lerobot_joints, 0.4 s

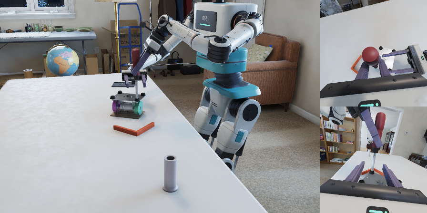R joints 35 31 -54 81 136 -37 87, 531 28 156, 26 96 -8, 96 -26 0, 70. L joints 73 32 -69 110 51 -87 56, 553 78 236, 55 -15 -82, -26 -97 0, 30. Torso joints 374. Base. Camera 981 1400 572, -36 -87 -34, -92 39 0
{"right_j1.pos": 35.3, "right_j2.pos": 31.1, "right_j3.pos": -53.6, "right_j4.pos": 81.3, "right_j5.pos": 135.9, "right_j6.pos": -37.4, "right_j7.pos": 86.5, "right_grip.pos": 55, "left_j1.pos": 73.3, "left_j2.pos": 31.9, "left_j3.pos": -68.6, "left_j4.pos": 110.1, "left_j5.pos": 51.2, "left_j6.pos": -87.0, "left_j7.pos": 55.5, "left_grip.pos": 24, "t1.pos": 373.7, "forward.pos": 0.0, "left.pos": 0.0, "turn_left.pos": 0.0}

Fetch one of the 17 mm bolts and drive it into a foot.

{"right_j1.pos": 35.3, "right_j2.pos": 31.0, "right_j3.pos": -53.6, "right_j4.pos": 81.1, "right_j5.pos": 135.9, "right_j6.pos": -37.5, "right_j7.pos": 86.5, "right_grip.pos": 55, "left_j1.pos": 70.4, "left_j2.pos": 31.1, "left_j3.pos": -65.9, "left_j4.pos": 109.9, "left_j5.pos": 49.4, "left_j6.pos": -88.3, "left_j7.pos": 54.0, "left_grip.pos": 0, "t1.pos": 374.1, "forward.pos": -0.1, "left.pos": -0.1, "turn_left.pos": 0.0}
